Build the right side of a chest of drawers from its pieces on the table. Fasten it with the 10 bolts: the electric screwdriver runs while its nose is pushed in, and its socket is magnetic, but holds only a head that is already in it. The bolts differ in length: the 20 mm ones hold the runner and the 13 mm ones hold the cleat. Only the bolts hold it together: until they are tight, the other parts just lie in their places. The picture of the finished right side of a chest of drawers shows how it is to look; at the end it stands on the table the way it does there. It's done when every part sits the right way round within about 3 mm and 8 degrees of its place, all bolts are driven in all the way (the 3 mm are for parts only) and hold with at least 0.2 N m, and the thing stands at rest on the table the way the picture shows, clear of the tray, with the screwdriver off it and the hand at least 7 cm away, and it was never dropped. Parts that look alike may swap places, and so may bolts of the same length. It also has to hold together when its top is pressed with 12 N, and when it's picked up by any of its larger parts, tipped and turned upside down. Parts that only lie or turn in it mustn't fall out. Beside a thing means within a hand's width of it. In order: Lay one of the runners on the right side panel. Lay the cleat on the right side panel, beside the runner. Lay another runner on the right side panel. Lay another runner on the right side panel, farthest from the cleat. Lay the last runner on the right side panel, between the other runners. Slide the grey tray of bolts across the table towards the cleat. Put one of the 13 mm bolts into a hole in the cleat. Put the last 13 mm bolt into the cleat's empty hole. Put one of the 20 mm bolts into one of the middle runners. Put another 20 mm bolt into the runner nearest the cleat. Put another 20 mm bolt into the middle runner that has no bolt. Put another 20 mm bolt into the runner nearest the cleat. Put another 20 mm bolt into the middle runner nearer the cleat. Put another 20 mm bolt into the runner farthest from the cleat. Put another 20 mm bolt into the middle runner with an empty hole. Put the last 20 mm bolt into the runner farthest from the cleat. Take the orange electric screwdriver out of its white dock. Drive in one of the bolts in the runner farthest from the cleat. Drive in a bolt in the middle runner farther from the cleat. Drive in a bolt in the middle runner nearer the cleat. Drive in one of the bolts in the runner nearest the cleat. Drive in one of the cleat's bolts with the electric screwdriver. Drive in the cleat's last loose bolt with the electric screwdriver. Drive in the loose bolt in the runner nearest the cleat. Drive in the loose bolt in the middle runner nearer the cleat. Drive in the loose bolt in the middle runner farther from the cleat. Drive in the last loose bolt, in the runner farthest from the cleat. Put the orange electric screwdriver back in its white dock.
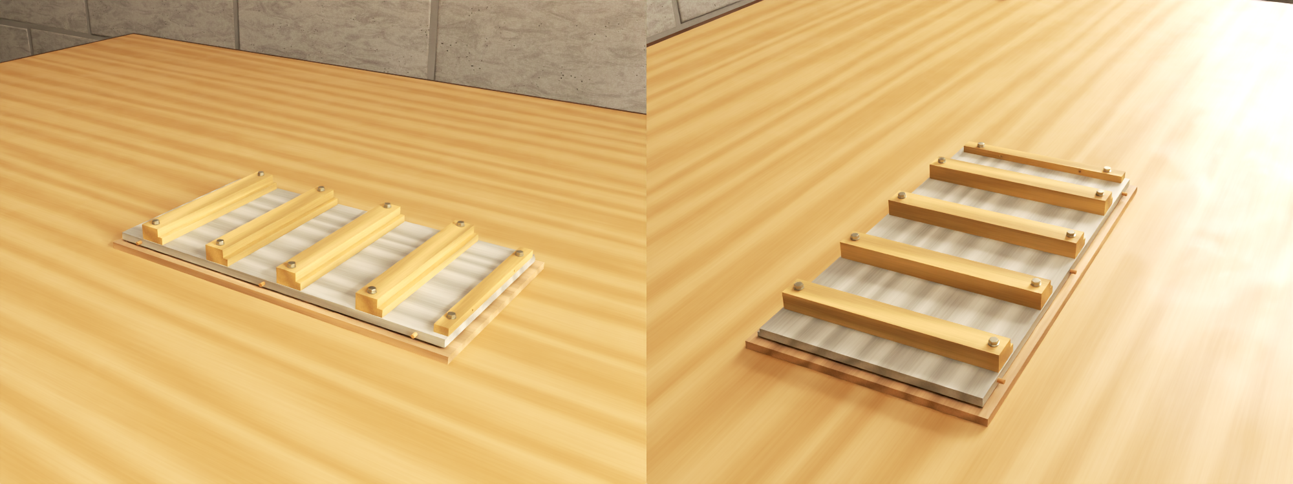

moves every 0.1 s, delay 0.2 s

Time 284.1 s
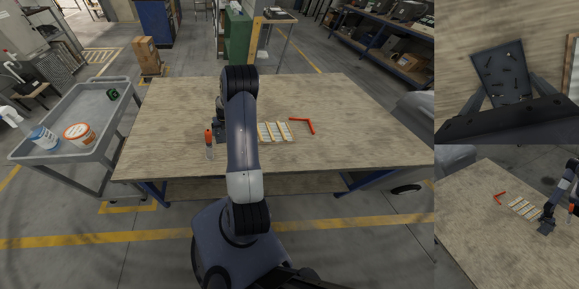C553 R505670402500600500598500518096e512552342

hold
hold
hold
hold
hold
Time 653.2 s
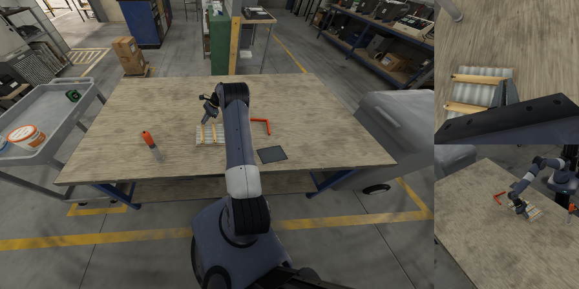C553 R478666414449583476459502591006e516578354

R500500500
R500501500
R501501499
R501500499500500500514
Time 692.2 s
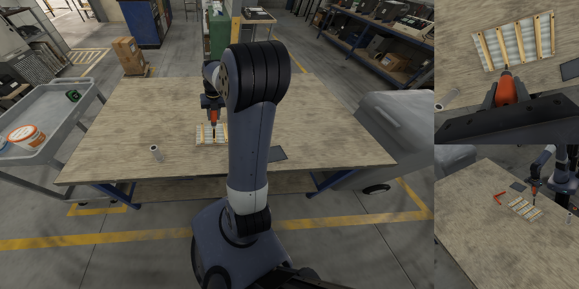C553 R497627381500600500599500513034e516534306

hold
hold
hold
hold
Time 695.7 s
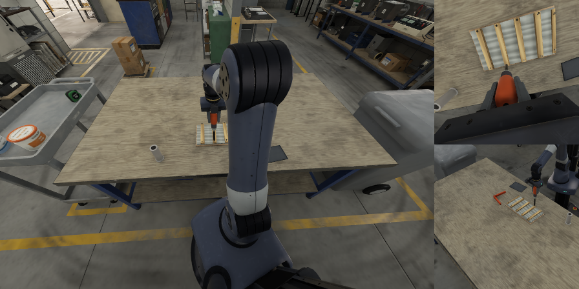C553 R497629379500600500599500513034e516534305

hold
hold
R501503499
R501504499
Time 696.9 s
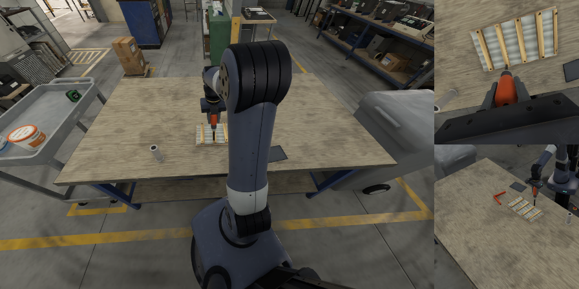C553 R497630380499600502599500513034e516534305

hold
hold
R501504500
hold
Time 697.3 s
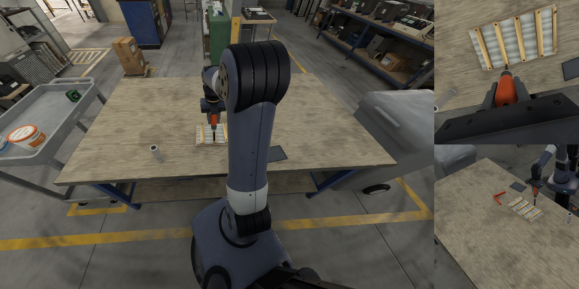C553 R497630379500600500599500513034e516534306

hold
hold
hold
hold
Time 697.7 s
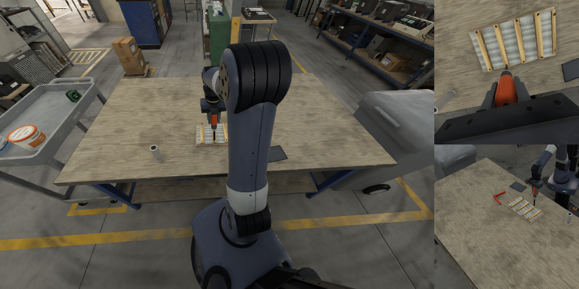C553 R495628380501600501599499511034e512532306

hold
hold
hold
hold
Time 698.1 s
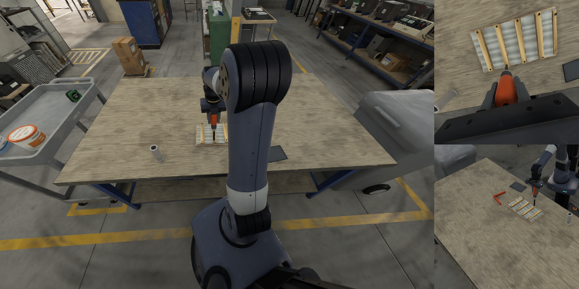C553 R497630380500600502599500513034e516534305

hold
hold
hold
hold
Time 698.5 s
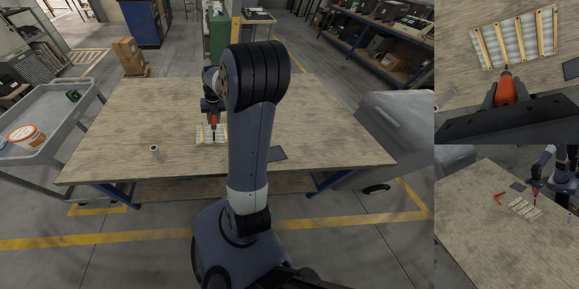C553 R497630379500600500599500513034e516534306

R501505498
hold
R499504498
hold
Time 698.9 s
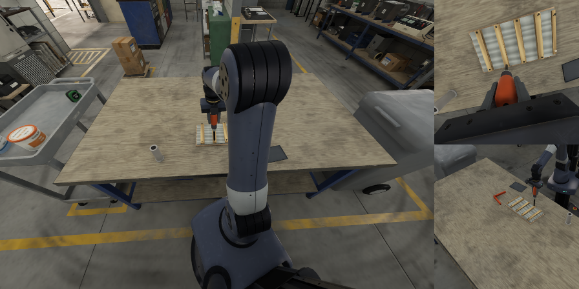C553 R497631380501600501599499513034e516534306

hold
hold
hold
hold
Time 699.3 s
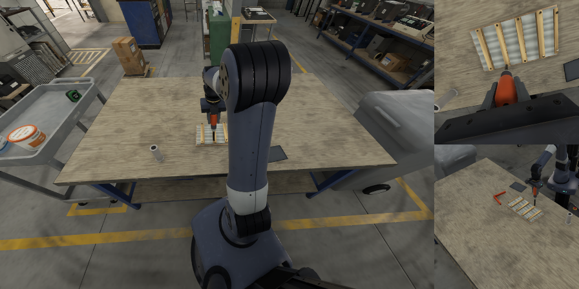C553 R497631380499600501599501513034e516534306

hold
hold
hold
hold
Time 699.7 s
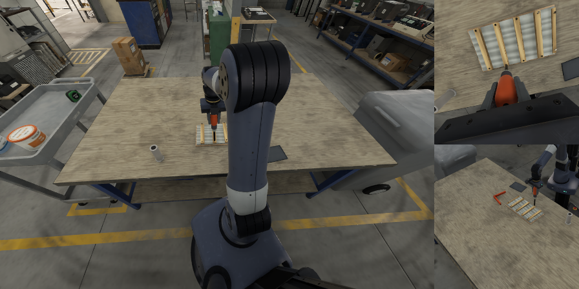C553 R495628379500600499599500511034e512532306

hold
hold
hold
hold
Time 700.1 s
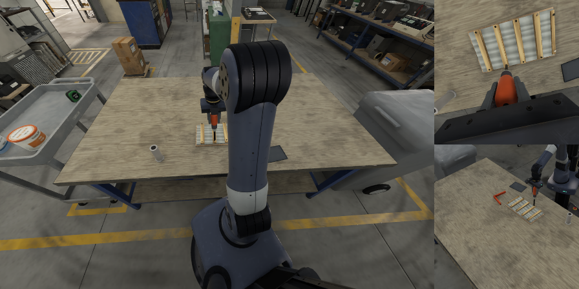C553 R495628380501600501599499511034e512532306

hold
hold
hold
hold
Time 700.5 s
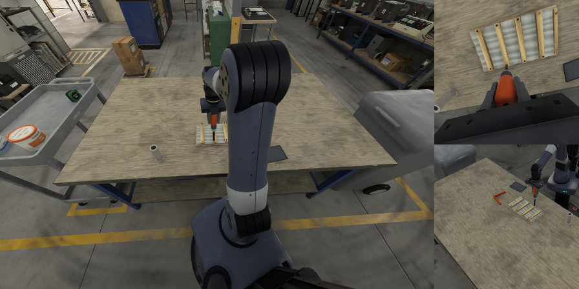C553 R497631380499600501599500513034e516534306

hold
hold
hold
R502503499
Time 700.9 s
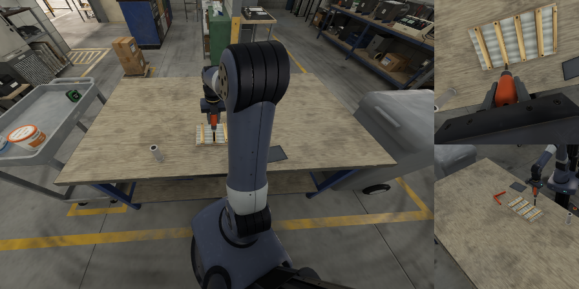C553 R497631379500600499599501513034e516534306

hold
R500504498
R500505498
hold
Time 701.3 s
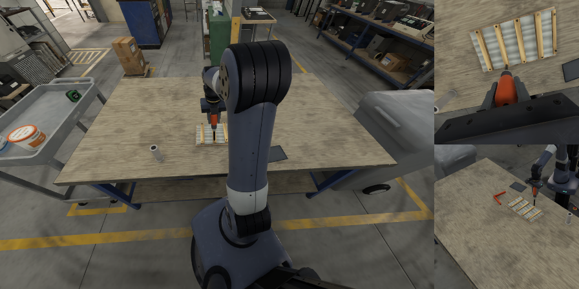C553 R497630380500600501599499513034e516534305

hold
hold
R501504498
hold
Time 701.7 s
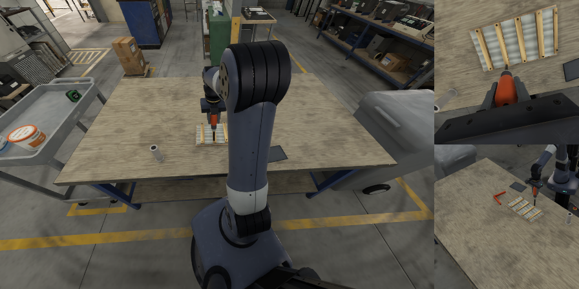C553 R497631380499600501599501513034e516534306

hold
hold
hold
hold
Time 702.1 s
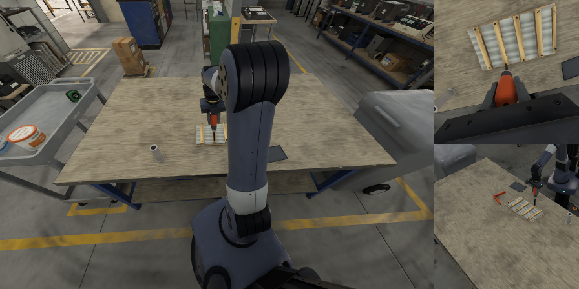C553 R497631379500600499599500513034e516535306

hold
hold
hold
hold
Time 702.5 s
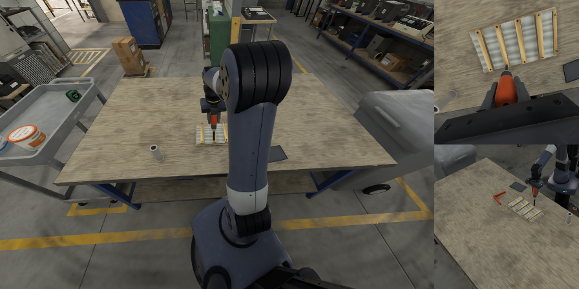C553 R497631380500600502599500513034e516534305

R501504499
R503504497
R503504495
hold
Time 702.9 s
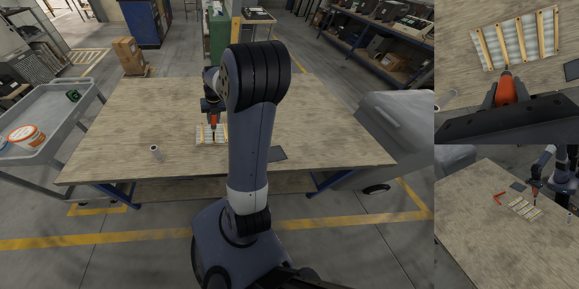C553 R497631379499600501599501513034e516534306

hold
hold
hold
hold
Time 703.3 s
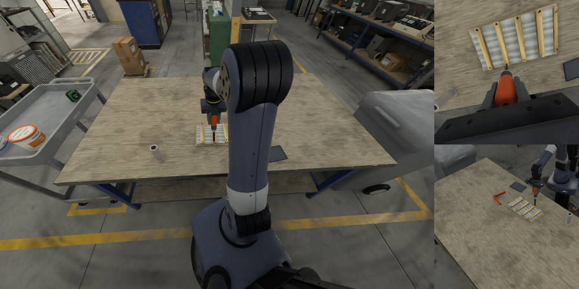C553 R497631378499600500599501513034e516534305

R503504498
hold
R500504500
R500504501
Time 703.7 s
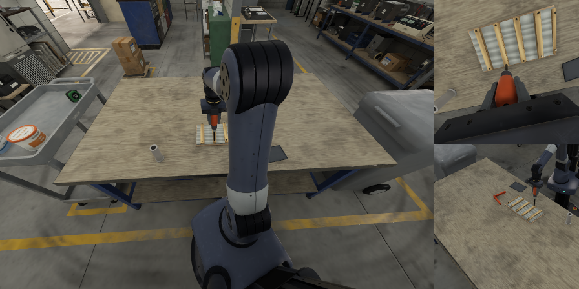C553 R498631378500600501599500513034e516534305

hold
R501504498
hold
R500504498
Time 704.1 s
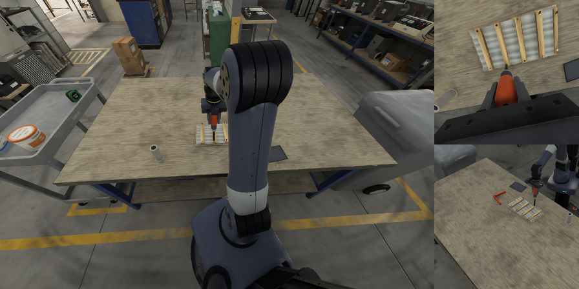C553 R497631379499600502599500513034e516534305

hold
hold
hold
hold
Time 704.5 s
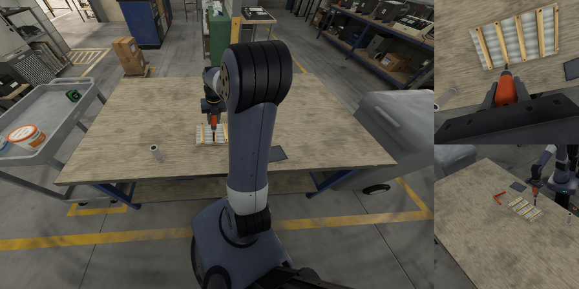C553 R497631379499600500599501513034e516534305

hold
hold
hold
hold
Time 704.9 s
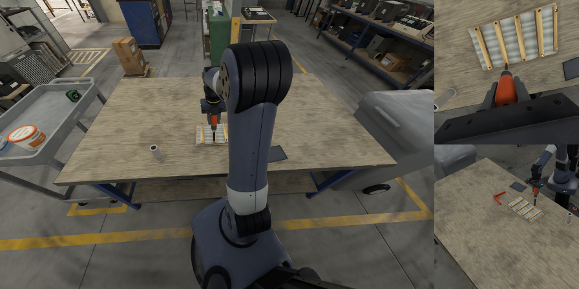C553 R497631378499600500599501513034e516534305

hold
hold
hold
hold
